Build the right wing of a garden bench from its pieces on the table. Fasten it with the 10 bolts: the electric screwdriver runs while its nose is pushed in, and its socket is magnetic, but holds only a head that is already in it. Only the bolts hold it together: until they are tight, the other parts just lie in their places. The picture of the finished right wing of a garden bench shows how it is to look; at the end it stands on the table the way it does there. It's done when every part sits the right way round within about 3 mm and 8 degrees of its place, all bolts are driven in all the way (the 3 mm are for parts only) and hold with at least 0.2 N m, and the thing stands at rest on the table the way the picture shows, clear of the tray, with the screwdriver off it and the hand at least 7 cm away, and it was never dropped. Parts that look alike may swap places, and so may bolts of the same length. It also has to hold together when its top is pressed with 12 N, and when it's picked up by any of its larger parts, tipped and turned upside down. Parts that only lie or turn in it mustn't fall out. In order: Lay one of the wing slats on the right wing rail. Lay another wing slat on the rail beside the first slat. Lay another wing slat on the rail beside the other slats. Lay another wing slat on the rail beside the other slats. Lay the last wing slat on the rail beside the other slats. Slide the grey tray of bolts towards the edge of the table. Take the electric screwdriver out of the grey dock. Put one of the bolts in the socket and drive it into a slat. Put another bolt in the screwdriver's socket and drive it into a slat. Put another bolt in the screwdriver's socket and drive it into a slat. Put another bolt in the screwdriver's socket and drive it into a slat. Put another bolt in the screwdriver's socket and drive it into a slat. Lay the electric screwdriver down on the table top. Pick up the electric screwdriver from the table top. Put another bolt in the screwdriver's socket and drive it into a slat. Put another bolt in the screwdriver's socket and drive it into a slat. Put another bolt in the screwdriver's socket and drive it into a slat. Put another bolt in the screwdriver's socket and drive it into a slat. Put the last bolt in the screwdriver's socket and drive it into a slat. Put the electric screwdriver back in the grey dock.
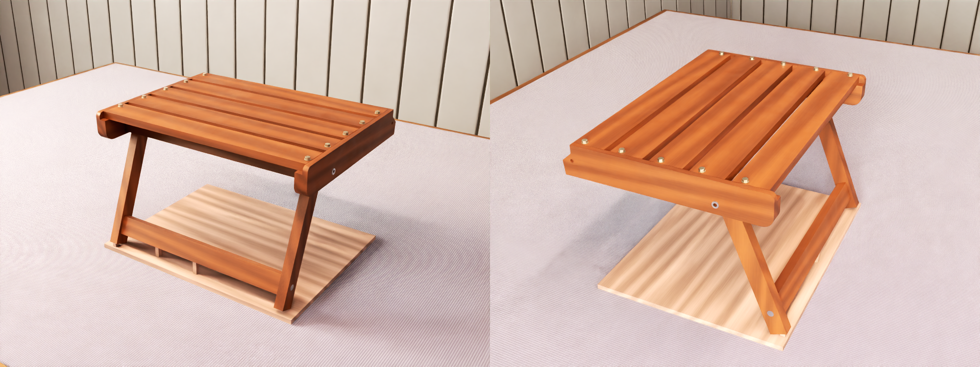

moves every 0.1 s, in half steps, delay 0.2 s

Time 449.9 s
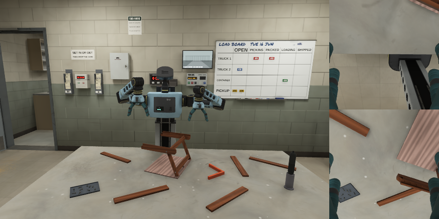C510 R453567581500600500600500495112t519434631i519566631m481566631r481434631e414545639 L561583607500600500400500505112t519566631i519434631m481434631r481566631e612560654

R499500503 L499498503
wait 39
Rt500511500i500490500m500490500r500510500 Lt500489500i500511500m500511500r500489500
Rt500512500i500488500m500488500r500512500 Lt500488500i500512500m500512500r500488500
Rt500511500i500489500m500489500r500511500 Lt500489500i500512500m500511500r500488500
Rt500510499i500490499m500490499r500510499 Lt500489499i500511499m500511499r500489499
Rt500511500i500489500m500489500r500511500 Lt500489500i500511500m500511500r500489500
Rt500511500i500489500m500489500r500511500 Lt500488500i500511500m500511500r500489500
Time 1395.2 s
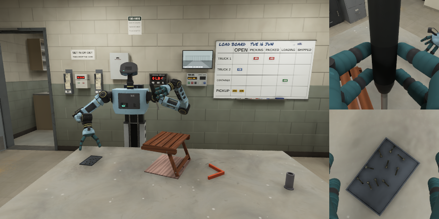C510 R366627578523587456411500454112t518434631i519567631m481565631r481434631e312591666 L481536596430534437433500574023t519520630i519481630m481481630r481520630e542574677

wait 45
Rt500502500i500497500m500498500r500502500
R500500504500498500500t500503501i500494502m500495502r500505502
R500502504501496502500t500510503i500484504m500485504r500515504
R500508506504492505500t500518504i500471505m500472505r500528505
R502512510506488508500t500526503i500459502m500460502r500541502
R503516512507482512500t500521502m500466500
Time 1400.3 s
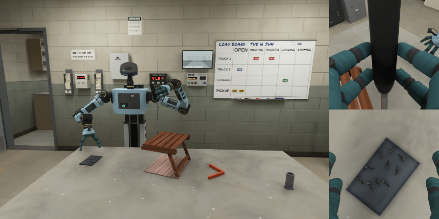C510 R366627578523587456412500453102t518440633i519558634m481558634r481442634e312591666 L481536596430534437433500574023t519520630i519481630m481481630r481520630e542574677

R504520516511476515500t500520499i500470495m500470495r500530495
R505522517512474519500t500511497i500486494m500485494r500515494
R507524517512474519500t500517493i500482489m500482489r500518489 Lr501463478
R507524517512474519500t500514493i500489491m500489491r500511491 Lt500479492
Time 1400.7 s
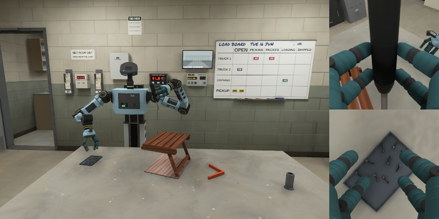C510 R367630580521590462416496445042t518464635i519523635m481522635r481477635e313590664 L481536595430534437433500574023t519520630i519481630m481481630r481520630e542574677

R505524517512472519500t500513493i500489491m500489491r500511491
R506524519514470518500t500503497i500500498m500500498r500500498 Li501537478
R508526518514470518500t500502497i500499498m500498497r500502497 Lt500478491
R506528519516468517500t500498494i500504493m500502491r500498491
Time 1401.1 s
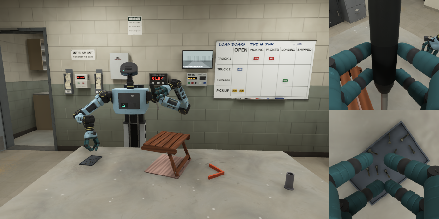C510 R368635583515595473429492430006t518483627i519505624m481506625r481493625e316590660 L481536595430534437433500574023t519520630i519481630m481481630r481520630e542574677

R507530521518466516500t500505482i500497481m500496480r500504480
R507530521520464516500t500509476i500492471m500491470r500509470
R509532522520462516500t500499489i500510492m500509492r500491492
R508534520520464516500t500502498i500507500m500504499r500496499
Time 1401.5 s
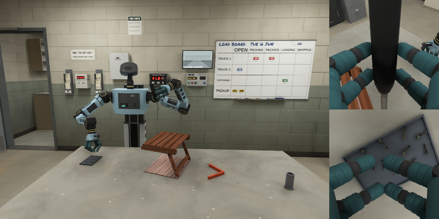C510 R369640586509598485444492417003t519486616i519505614m481506614r481494614e319590656 L481536595430534437433500574023t519520630i519481630m481481630r481520630e542574677

R508540518516468513500
R504540514513476510500
R502540510509484507500
R501534508506490504500
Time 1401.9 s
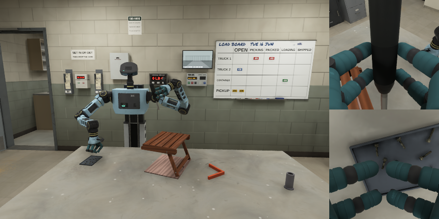C510 R371647589503600497463498407005t519489609i519510608m481510609r481490609e324591653 L481536595430534437433500574023t519520630i519481630m481481630r481520630e542574677

R500526506
R500516504
Li501536479
Li501536479
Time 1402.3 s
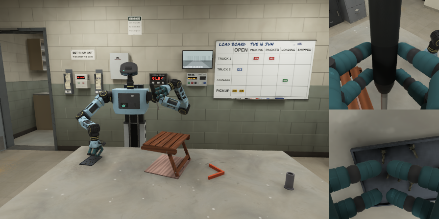C510 R371653590500600501469501405004t519490609i519510609m481510609r481490609e326592652 L481536595430534437433500574023t519520630i519481630m481481630r481520630e542574677

R498500501
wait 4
Li501536479
Li501536479
Li501536479
Li501536479
Li501536479
Li501536479
Li501536479
Li501536479
Li501536479
Li501536479
Li501536479
Li501536479
Li501536479
Li501536479
Li501536479
Li501536479
Li501536479
Li501536479
Li501536479
Li501536479
Li501536479
Li501536479
Li501536479
Li501536479
Li501536479
Li501536479
Li501536479
Li501536479
Li501536479
Li501536479
Li501536479
Li501536479
Li501536479
Li501536479
Li501536479
Li501536479
Li501536479
Li501536479
Li501536479
Li501536479
R499500503498502501500 Li501536479
R500502504498508501500 Li501536479
R500506504498516501500 Li501536479
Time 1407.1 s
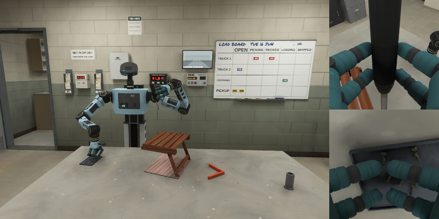C510 R371653590500600500469501405004t519490609i519510609m481510609r481490609e326592652 L481536595430534437433500574023t519520630i519481630m481481630r481520630e542574677

R500508506500522500500 Li501536479
R502510506500524500500 Li501536479
R502512506500518500500 Li501536479
R502512504 Li501536479
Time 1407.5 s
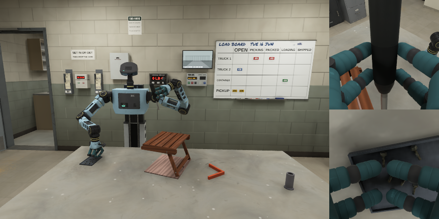C510 R372654591500600500460500408004t519490609i519510609m481510609r481490609e326593653 L481536596430534437433500574023t519520630i519481630m481481630r481520630e542574677

R499510503 Li501536479
R496506502500502500500 Li501536479r501463478
R496504502 Li501536479r501463478
Li501536479r501463478
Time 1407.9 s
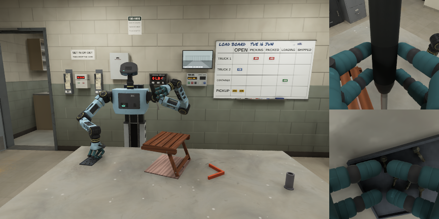C510 R372656591500600500454500411004t519490609i519510609m481510609r481490609e327594653 L481536595430534437433500574023t519520630i519481630m481481630r481520630e542574677

Rm500501500 Li501536479r501463478
Li501536479r501463478
Li501536479r501463478
Li501536479r501463478
Li501536479r501463478
Li501536479r501463478
Rr500499501 Li501536479r501463478
Rt500504501i500495501m500496501r500504501 Li501536479r501463478
Rt500505500i500495500r500505500 Li501536479r501463478
Rm500495500 Li501536479r501463478
Rt500502499i500497498m500497498r500503498 Li501536479m501537477r501463478
